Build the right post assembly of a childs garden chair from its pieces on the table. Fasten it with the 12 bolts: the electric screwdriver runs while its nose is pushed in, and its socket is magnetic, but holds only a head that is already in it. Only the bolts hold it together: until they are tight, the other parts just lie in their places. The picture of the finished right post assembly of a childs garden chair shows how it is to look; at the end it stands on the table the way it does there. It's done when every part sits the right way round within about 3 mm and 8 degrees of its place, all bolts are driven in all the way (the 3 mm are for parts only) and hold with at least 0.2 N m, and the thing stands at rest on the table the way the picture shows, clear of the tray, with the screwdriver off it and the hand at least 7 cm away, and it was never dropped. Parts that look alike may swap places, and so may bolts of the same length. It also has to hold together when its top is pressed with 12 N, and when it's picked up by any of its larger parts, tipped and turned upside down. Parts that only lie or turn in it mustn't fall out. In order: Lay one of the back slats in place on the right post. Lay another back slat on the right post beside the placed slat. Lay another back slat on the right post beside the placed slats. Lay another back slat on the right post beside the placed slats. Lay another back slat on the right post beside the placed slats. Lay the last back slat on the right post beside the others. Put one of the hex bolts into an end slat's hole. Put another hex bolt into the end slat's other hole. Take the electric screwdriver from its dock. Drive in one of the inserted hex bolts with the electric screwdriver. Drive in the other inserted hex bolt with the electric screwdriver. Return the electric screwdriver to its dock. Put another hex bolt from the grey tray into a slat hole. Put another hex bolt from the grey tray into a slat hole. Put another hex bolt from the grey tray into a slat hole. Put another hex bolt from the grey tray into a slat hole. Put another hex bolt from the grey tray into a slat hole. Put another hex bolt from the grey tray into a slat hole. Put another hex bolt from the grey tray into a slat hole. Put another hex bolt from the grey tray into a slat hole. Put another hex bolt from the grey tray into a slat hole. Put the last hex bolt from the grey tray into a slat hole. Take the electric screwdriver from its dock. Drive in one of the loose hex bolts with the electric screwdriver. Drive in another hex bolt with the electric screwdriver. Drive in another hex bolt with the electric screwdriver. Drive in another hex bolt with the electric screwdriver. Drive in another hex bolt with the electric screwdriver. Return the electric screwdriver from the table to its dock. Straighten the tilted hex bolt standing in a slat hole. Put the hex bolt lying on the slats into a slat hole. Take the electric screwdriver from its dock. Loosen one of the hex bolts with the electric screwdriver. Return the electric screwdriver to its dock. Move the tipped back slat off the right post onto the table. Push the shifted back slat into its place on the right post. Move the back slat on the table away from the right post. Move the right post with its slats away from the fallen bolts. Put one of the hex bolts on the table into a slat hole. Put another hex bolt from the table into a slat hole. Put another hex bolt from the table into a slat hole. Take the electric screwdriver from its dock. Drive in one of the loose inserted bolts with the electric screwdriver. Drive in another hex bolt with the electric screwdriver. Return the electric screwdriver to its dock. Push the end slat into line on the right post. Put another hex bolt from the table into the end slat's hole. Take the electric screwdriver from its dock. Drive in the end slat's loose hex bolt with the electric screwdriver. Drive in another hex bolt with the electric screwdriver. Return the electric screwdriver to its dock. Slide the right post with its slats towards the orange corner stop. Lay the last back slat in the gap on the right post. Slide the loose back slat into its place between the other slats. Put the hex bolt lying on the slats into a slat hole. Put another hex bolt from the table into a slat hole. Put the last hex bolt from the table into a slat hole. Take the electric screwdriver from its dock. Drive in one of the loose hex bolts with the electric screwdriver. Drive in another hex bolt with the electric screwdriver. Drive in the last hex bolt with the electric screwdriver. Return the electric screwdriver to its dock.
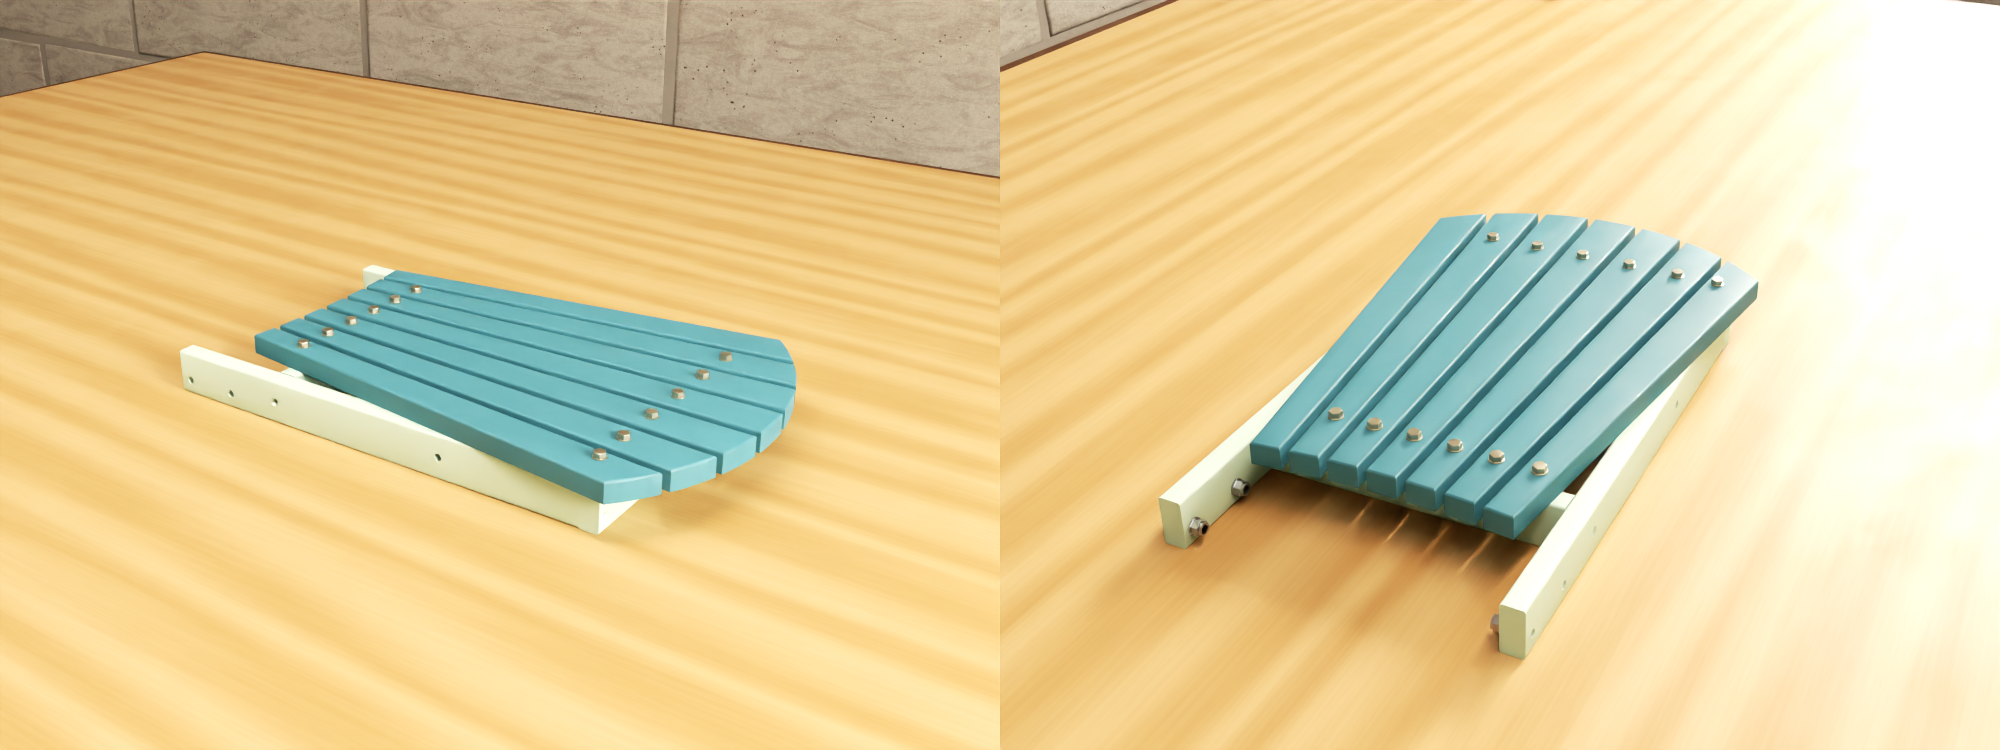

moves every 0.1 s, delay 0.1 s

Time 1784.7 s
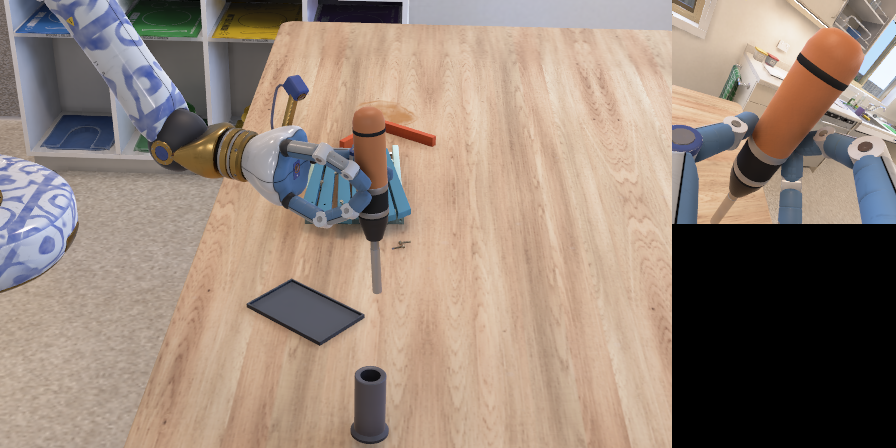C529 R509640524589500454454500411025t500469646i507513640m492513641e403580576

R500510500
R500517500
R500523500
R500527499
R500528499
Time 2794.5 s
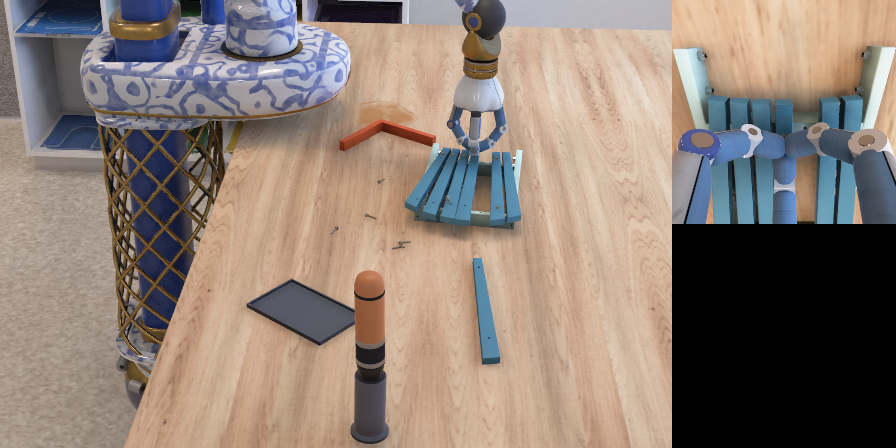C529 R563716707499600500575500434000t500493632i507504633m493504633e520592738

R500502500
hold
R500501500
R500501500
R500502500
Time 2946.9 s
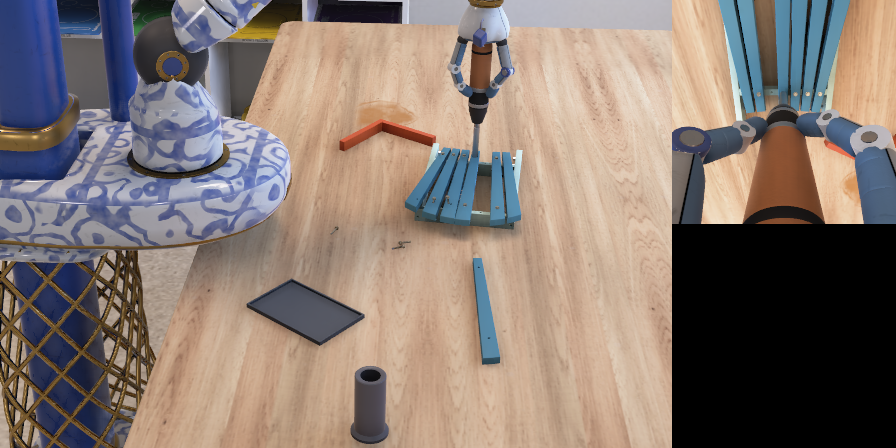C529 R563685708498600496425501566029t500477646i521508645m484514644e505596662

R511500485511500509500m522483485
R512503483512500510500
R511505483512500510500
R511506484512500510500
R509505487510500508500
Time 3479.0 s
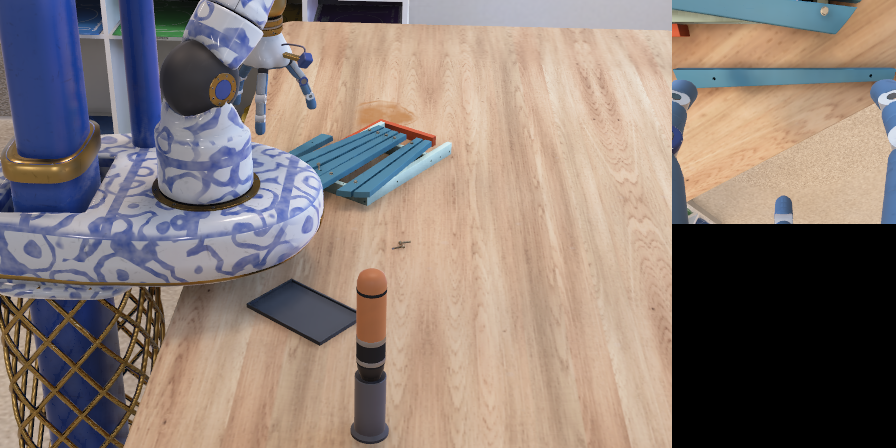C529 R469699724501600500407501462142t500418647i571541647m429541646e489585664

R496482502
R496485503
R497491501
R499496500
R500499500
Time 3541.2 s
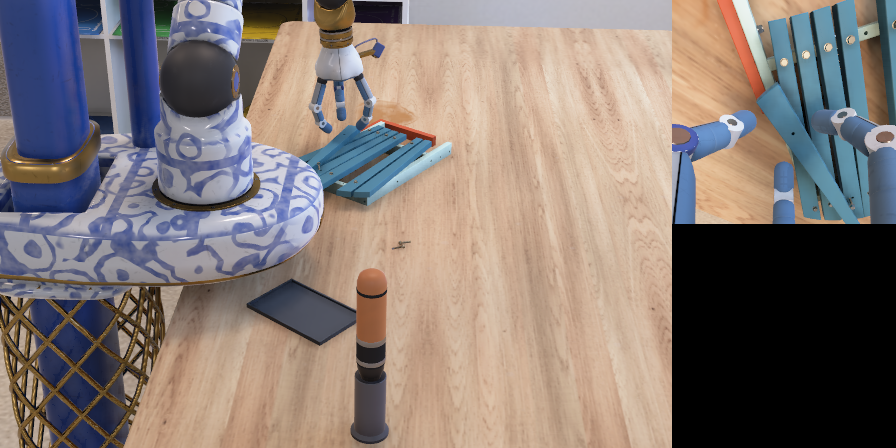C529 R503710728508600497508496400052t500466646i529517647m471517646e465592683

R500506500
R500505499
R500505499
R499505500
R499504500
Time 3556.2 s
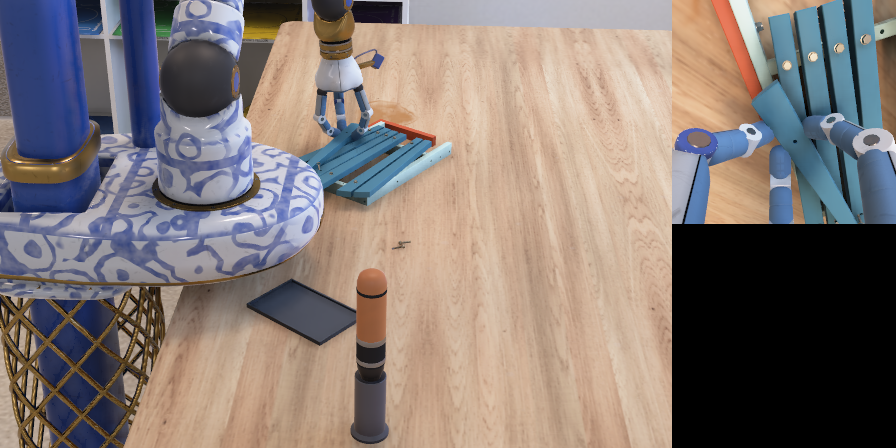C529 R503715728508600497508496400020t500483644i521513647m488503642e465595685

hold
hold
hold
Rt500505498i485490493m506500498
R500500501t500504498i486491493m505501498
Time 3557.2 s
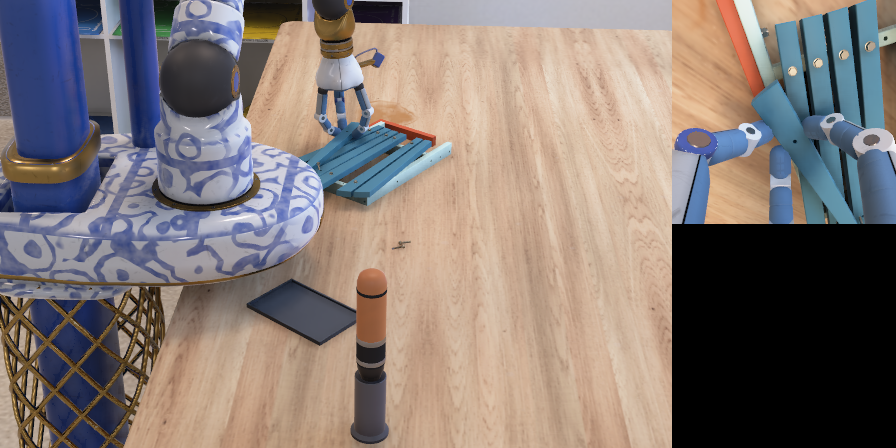C529 R504715730508600497509496401021t500482644i521513647m488503642e465596686

R501500506500499500500t500503499i488492495
R501500506500498500500
R501500506
R500500505500499500500
R500499506500498500500t500502499
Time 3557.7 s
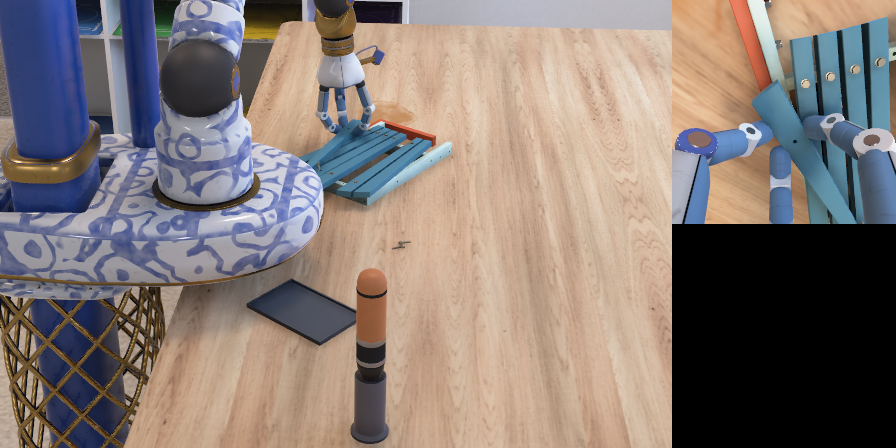C529 R504715733508600497512496401021t500482645i521514647m488504642e466597687

R500500506
R500500506500498500500
R500499505501498500500
R500500505501498500500
R500500504
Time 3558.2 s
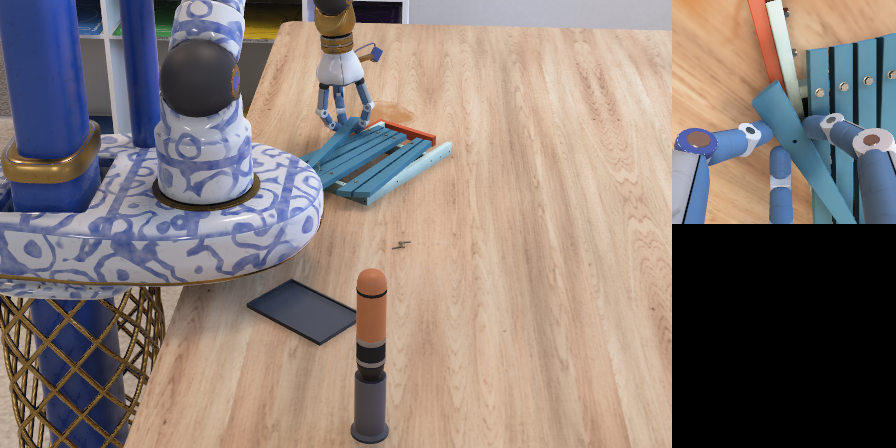C529 R504715736508600498516496401021t500482645i521513647m488503642e466598688

R499500504500499500500
R499500503
hold
hold
R500499500
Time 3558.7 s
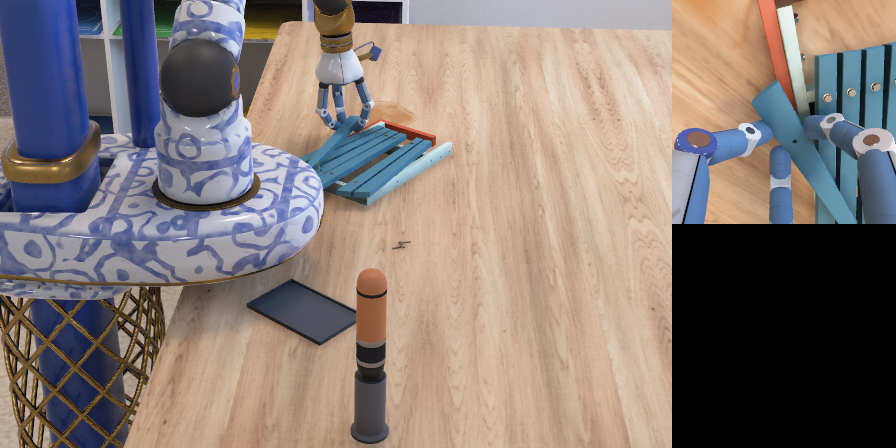C529 R504715738508600498517496401021t500482645i521513647m488503642e466599688

hold
hold
hold
hold
hold
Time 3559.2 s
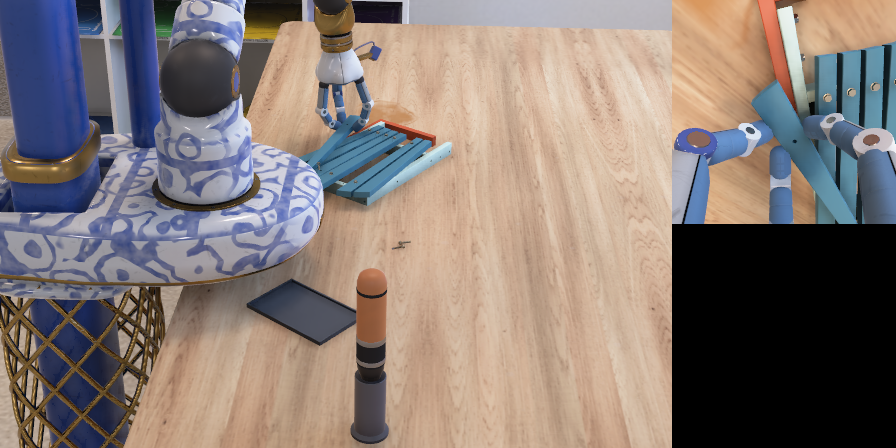C529 R504715738508600498517496401021t500482645i521513647m488503642e466599688

hold
hold
hold
hold
hold
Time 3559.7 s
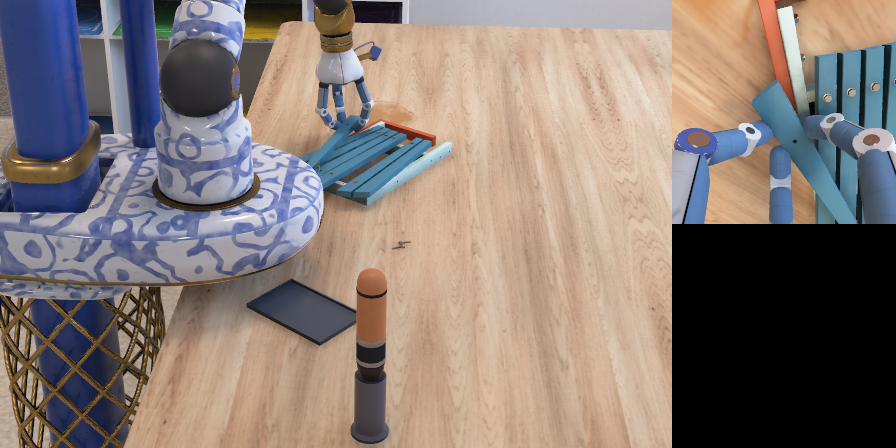C529 R504715738508600498517496401021t500482645i521513647m488503642e466599688

hold
hold
hold
hold
hold
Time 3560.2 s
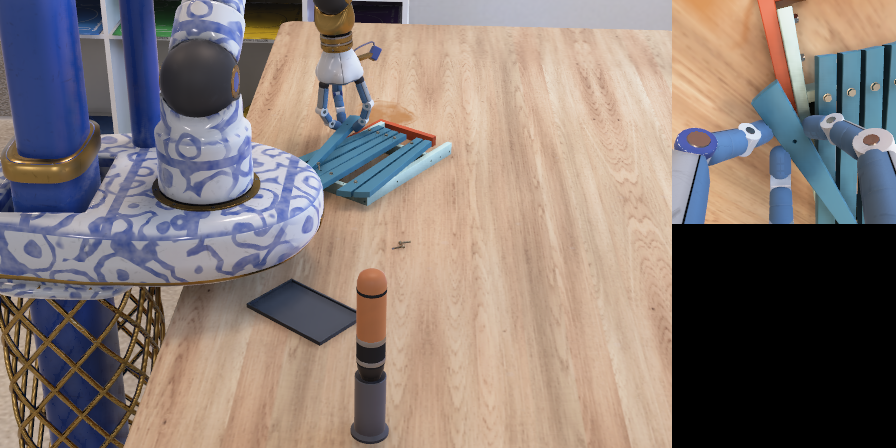C529 R504715738508600498517496401021t500482645i521513647m488503642e466599688

hold
hold
hold
hold
hold
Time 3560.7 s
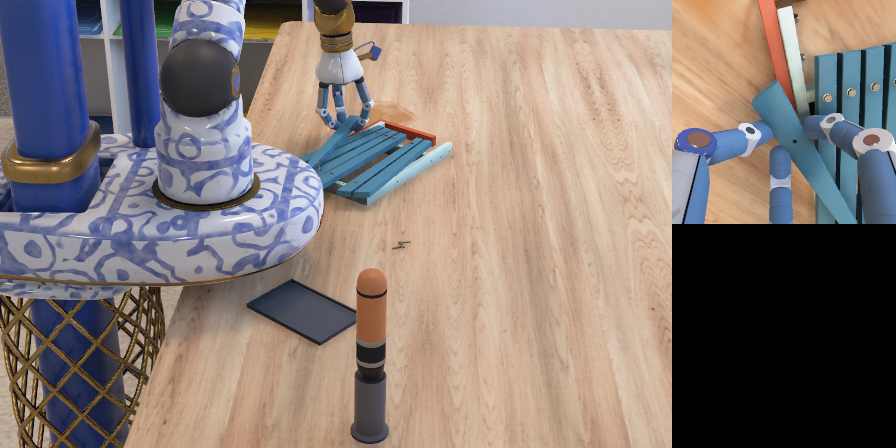C529 R504715738508600498517496401021t500482645i521513647m488503642e466599688

hold
hold
hold
hold
hold
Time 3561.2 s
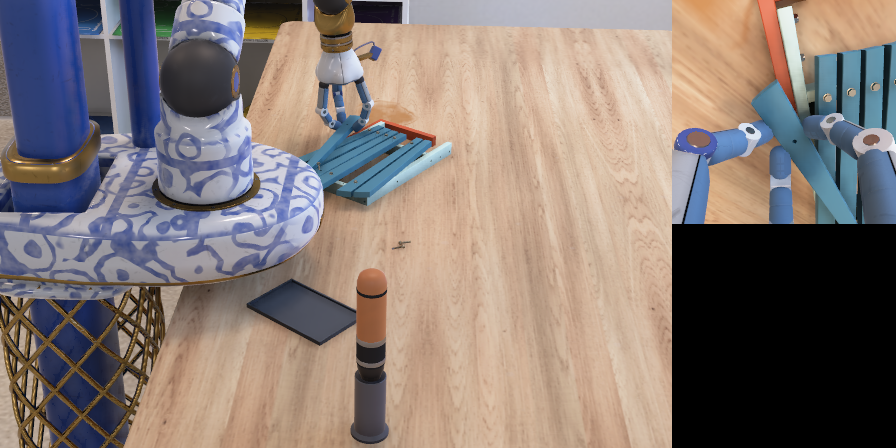C529 R504715738508600498517496401021t500482645i521513647m488503642e466599688

hold
hold
hold
hold
hold
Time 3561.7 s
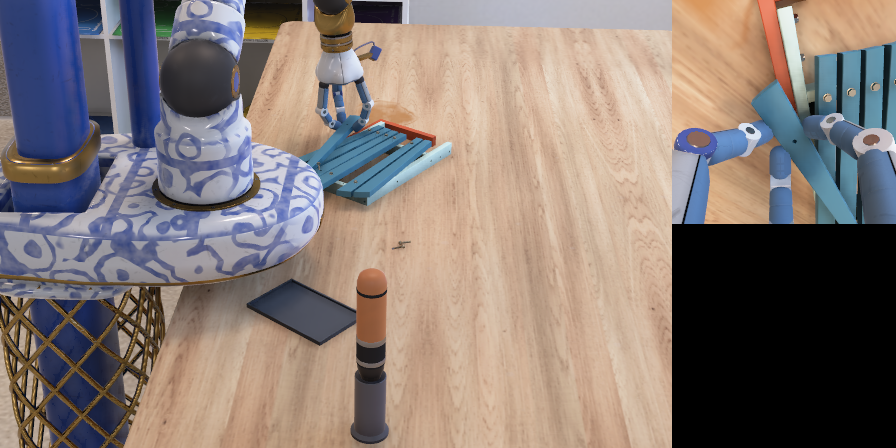C529 R504715738508600498517496401021t500482645i521513647m488503642e466599688

hold
hold
hold
hold
hold
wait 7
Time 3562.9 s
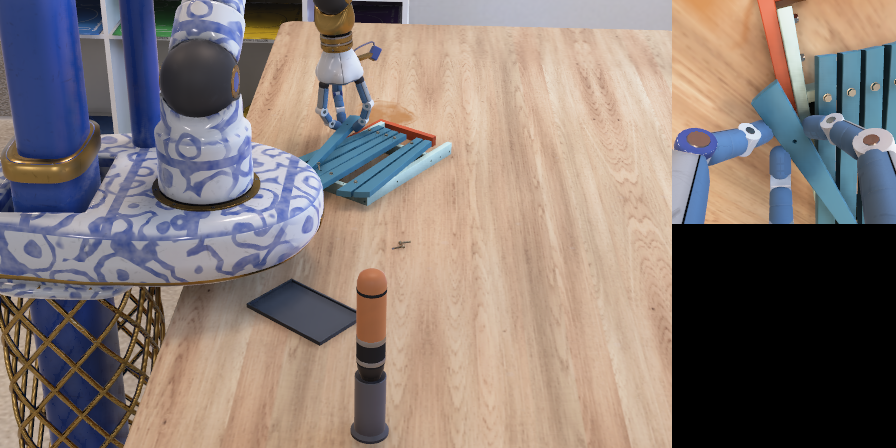C529 R504715738508600498517496401021t500482645i521513647m488503642e466599688

hold
hold
hold
hold
hold
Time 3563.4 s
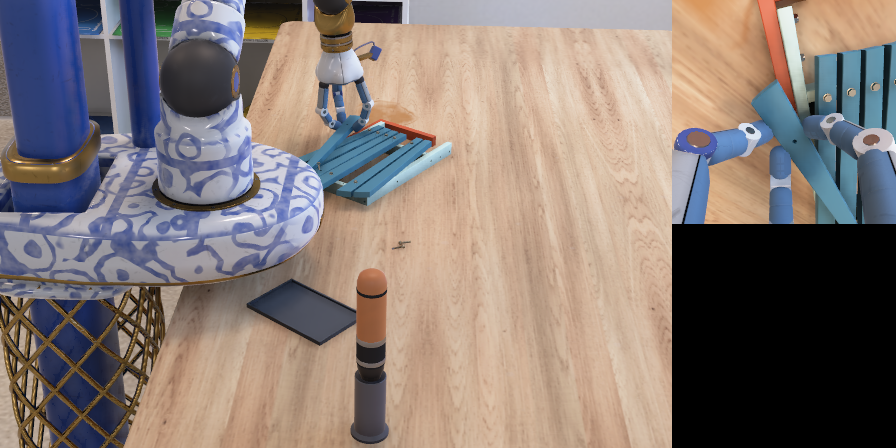C529 R504715738508600498517496401021t500482645i521513647m488503642e466599688

hold
hold
hold
Ri489493495m503502500
R500500500t500501500i491494496m500503501
Rt500496501i497497499m495507503
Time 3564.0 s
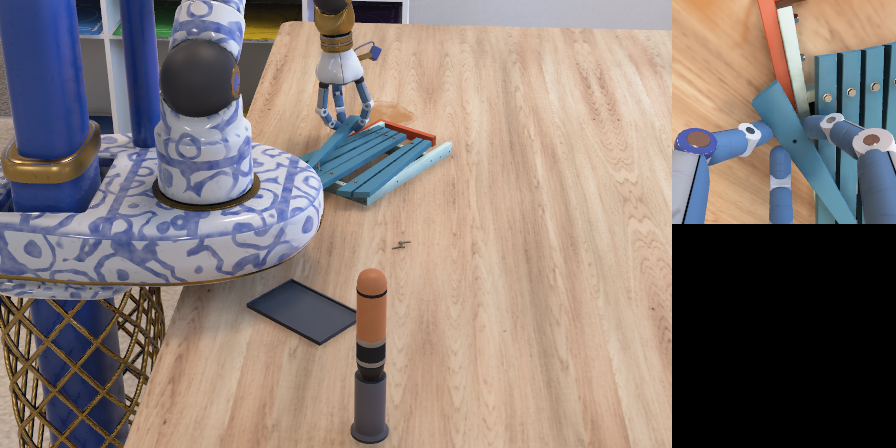C529 R504715738508600498517496401021t500482645i521513647m487504643e466599688

Rt500491502i502501500m489510504
Rt500491502i503501500m489510504
Rt500492501i503502500m491508502
Rt500497500i502501500m496503500
Rm499500500
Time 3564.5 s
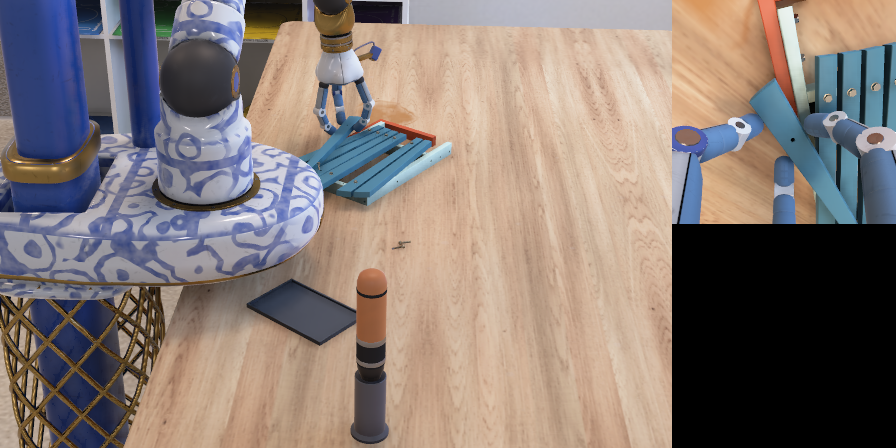C529 R504715738508600498517496401041t500471647i524514647m475515647e466599688

hold
hold
hold
hold
hold
hold
hold
Rm500501500
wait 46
R500500501500499500500
R500500502500497500500
R499500503500495500500
R499500503500495500500
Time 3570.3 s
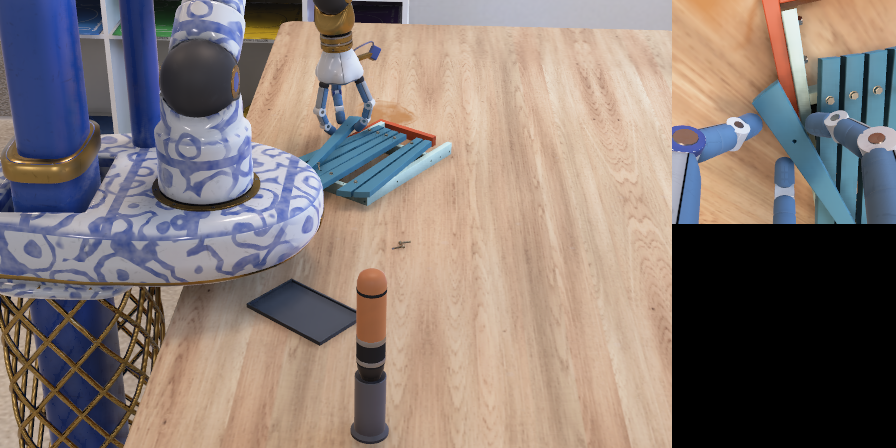C529 R504716739508600498520496402041t500471646i525514647m475515647e466599689

R499500503500496500500
hold
R500501500
hold
R500502500
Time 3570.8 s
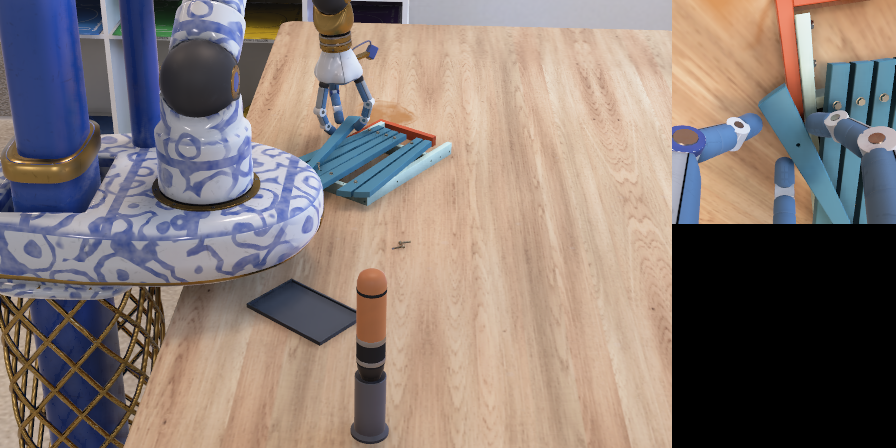C529 R503716739508600498524496403041t500471646i525514647m475515647e466600689

hold
R500501500
hold
hold
hold
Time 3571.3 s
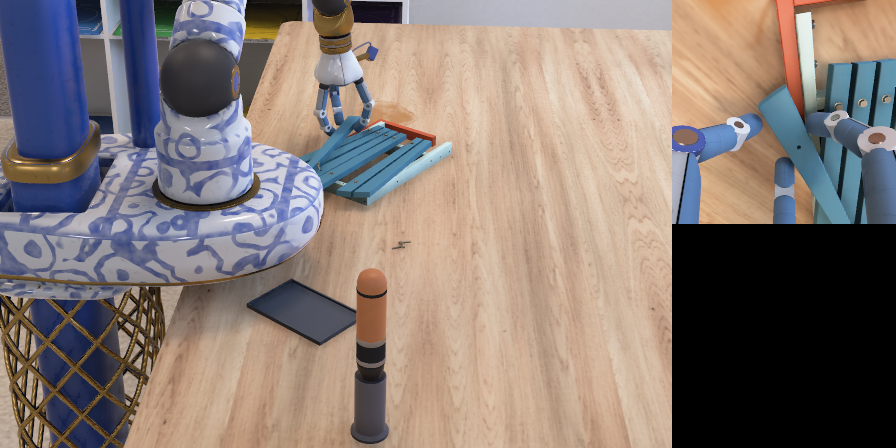C529 R503717739508600498524496403041t500471646i525514647m475515647e466600689

hold
hold
Ri499500500m501499500
Rt500506500i494497500m506496500
Rt500511500i489494500m511493500
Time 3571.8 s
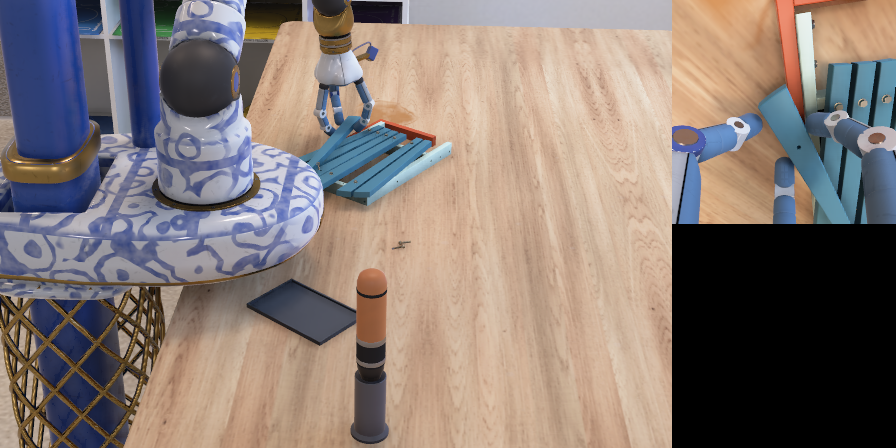C529 R503716739508600498524496403039t500473646i524514647m477514647e466600689

Rt500512500i489494500m510494500
Rt500500499i497498498m503499498
Rt500500498i492495495m505499496
Ri492495494m505500496
Rt500505498i489494495m508499497
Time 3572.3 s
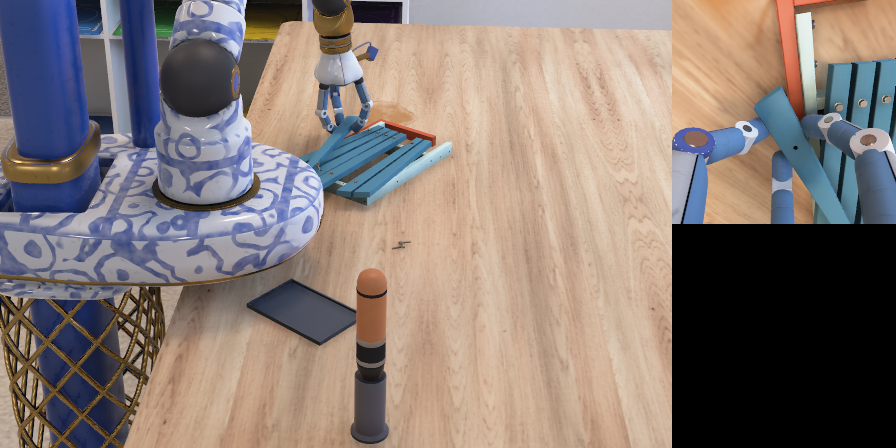C529 R503717739508600498524496403028t500478646i521512647m481508646e466600689

Ri490495496m508500498
Rt500505499
hold
Ri490494496
Ri490493496m507501498
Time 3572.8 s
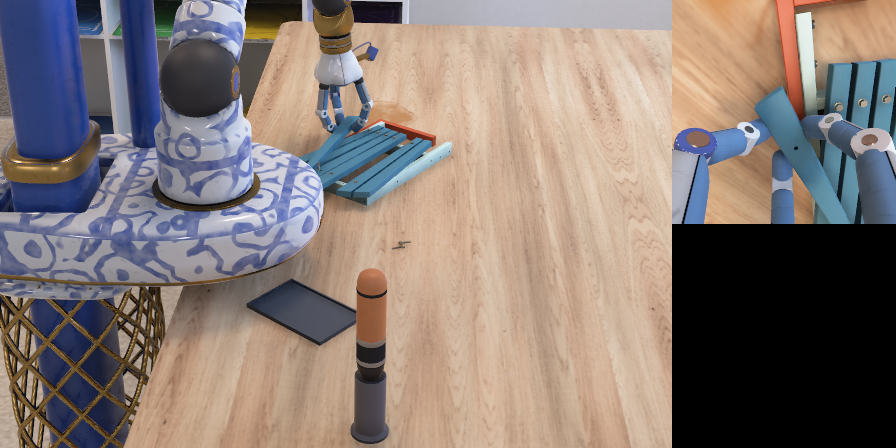C529 R503717739508600498524496403026t500480646i521512647m483508646e466600689

hold
hold
hold
hold
Rt500504499i486491494m508501498
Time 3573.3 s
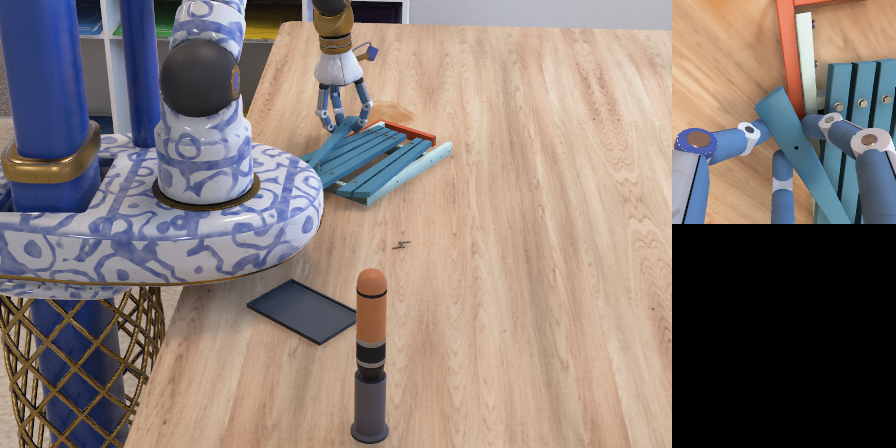C529 R503717739508600498524496403026t500481646i521512647m483508646e466600689

Rt500507497i482489491m513499495
Rt500508497i481488491m514498495
Ri483489492m514499495
hold
hold
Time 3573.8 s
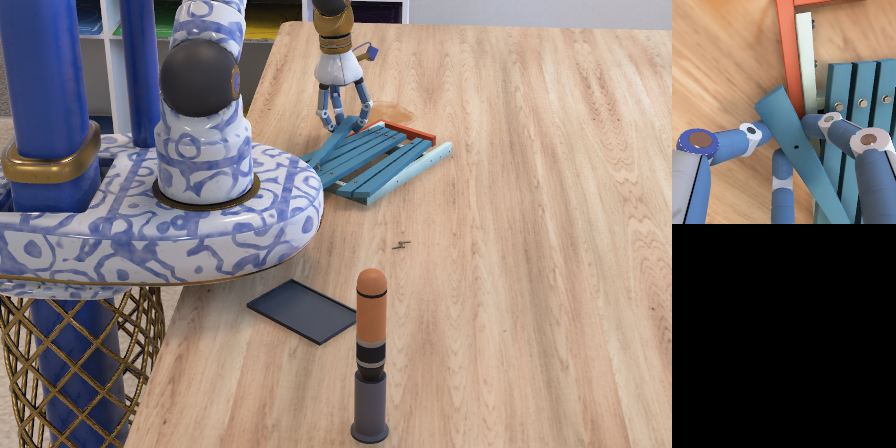C529 R503717739508600498524496403023t500482645i522511647m485507646e466600689

Rm512501495
Rt501506497i481490491
Rt501506497m512501496
hold
Rt501505498m512502496
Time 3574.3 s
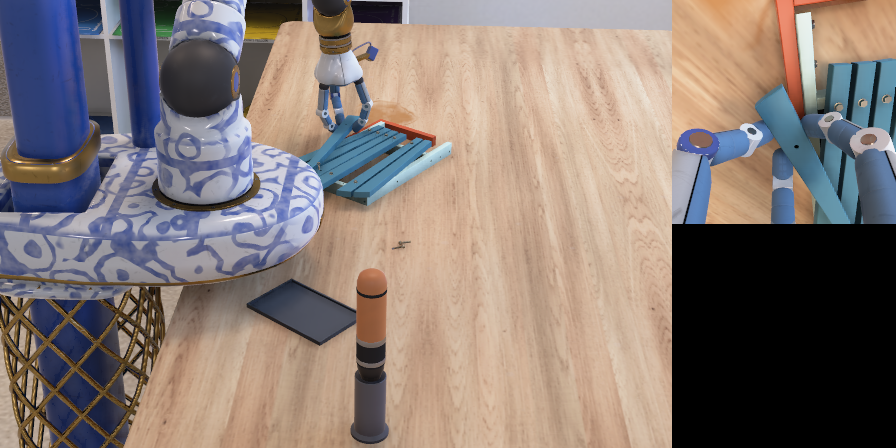C529 R503717739508600498524496403023t500483645i521512647m485508646e466600689

Rt501505498
Rt501505498
Rt501505498
Rt501505498
Rt501505498
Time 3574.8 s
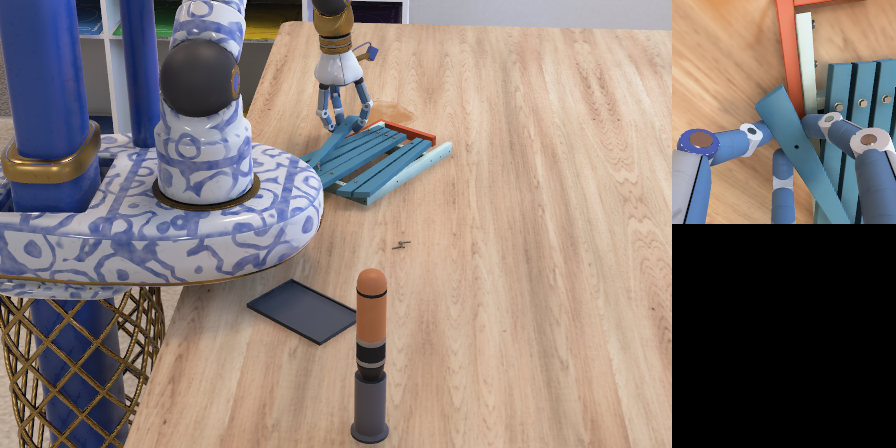C529 R503717739508600498524496403023t500483645i521512647m485508646e466600689

Rt501505498
Rt501505498
Rt501505498
Rt501505498i481489490
Rt501505498
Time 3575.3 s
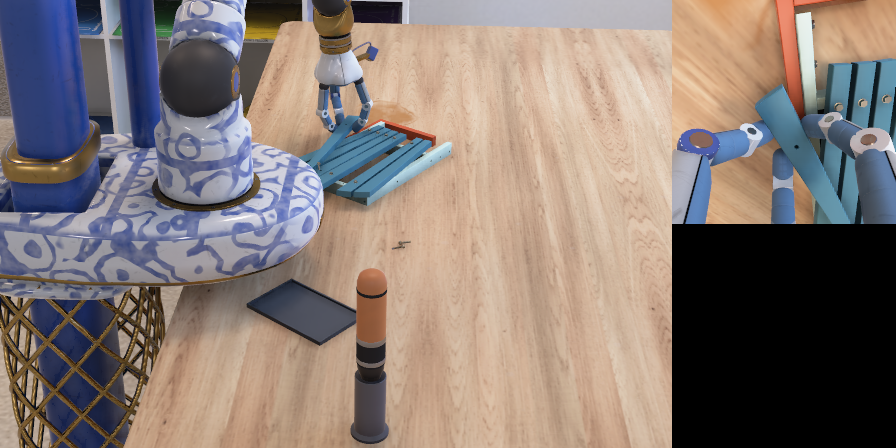C529 R503717739508600498524496403023t500483645i521512647m485508646e466600689

Rt501505498
Rt501505498i480490490
Rt501505498
Rt501505498
Rt501505498
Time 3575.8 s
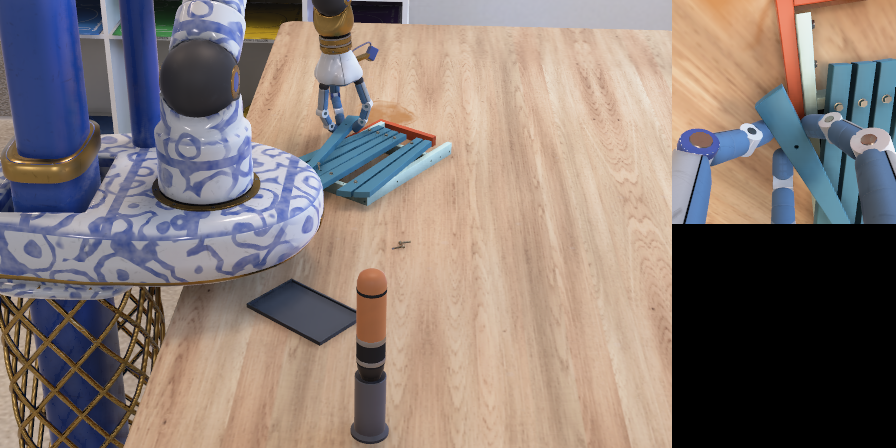C529 R503717739508600498524496403023t500483645i521512647m485508646e466600689

Rt501505498
Rt501505498
Rt501505498
Rt501504498
Rt501504498
Rt501504498
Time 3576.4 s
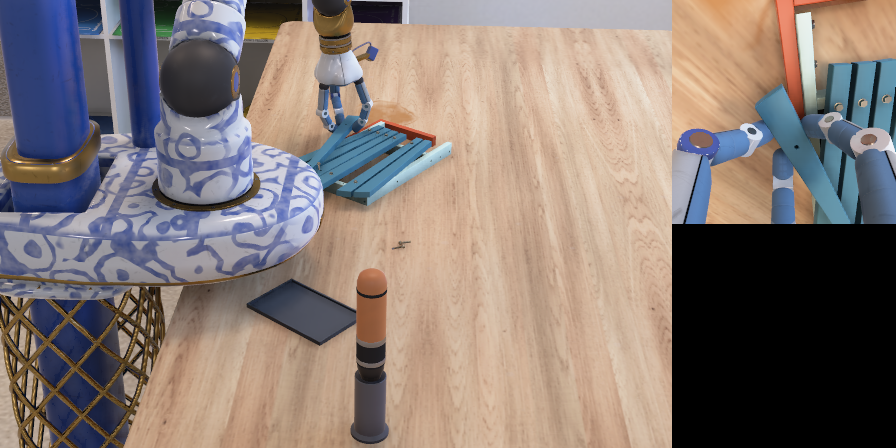C529 R503717739508600498524496403023t500483645i521512647m485508646e466600689

Rt501505498
Rt501505498
Rt501504498
Rt501504498
Rt501504498
